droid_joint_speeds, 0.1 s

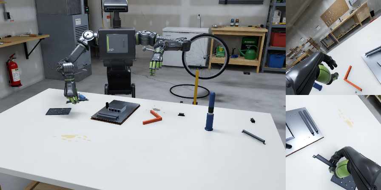R joints 44 34 -31 82 49 -97 24, 512 -258 852, -47 11 -88, 88 2 -47, 9, tips 15 36 124, 24 60 125, 6 60 125, -10 43 56, -22 42 51. L joints 72 69 -70 122 47 -52 48, 521 237 1027, 33 -9 -94, -91 24 -34, 16, tips 15 -32 124, 24 -62 126, 7 -62 125, -10 -40 66, -21 -39 59. Torso joints 423. Base. Camera 2054 77 1476, -93 6 -36, 6 100 0

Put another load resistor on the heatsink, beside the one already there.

[0.20, -0.47, -0.35, 0.09, -0.64, -0.14, 0.76, 1.00, 0.000, 0.000, 0.000, 0.000, 0.000, 0.000, 0.000, 0.000, 0.000, 0.000, 0.000, 0.000, 0.000, 0.000, 0.000, 0.00, 0.00, 0.00, 0.00, 0.00, 0.00, 0.00, 0.84, 0.000, 0.000, 0.000, 0.000, 0.000, 0.000, 0.000, 0.000, 0.000, 0.000, 0.000, 0.000, 0.000, 0.000, 0.000, 0.000, 0.000, 0.000, 0.00]
